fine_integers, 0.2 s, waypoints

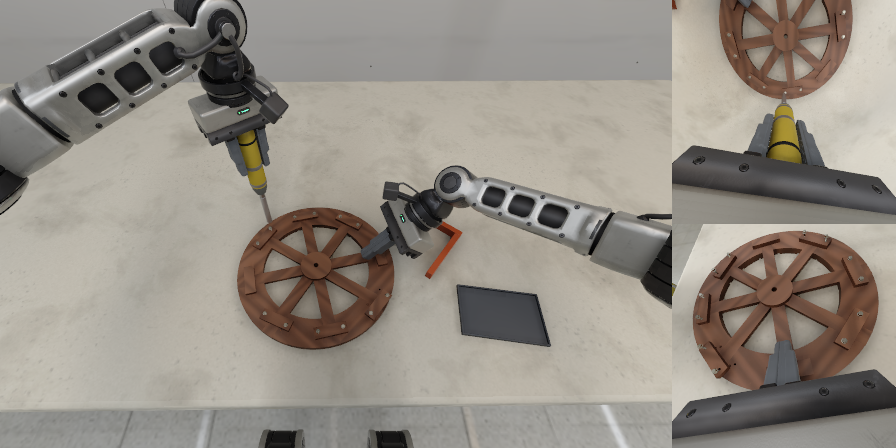R 433 -65 26, -15 66 -74, 97 23 0, 0. L 497 139 206, 0 0 -100, -60 80 0, 30. Base. Head 0 53. Camera 113 0 545, 60 0 -80, 0 -100 0
43299,-6479,2641,-15438,-19572,-6058,0,49653,13886,20612,-9938,29783,-6,2994,0,0,0,15,9252

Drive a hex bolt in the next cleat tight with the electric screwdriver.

43100,-6478,1850,-15483,-19612,-5931,0,49538,13977,20562,-9947,29802,6,1994,-11,-1,-2,1,9252
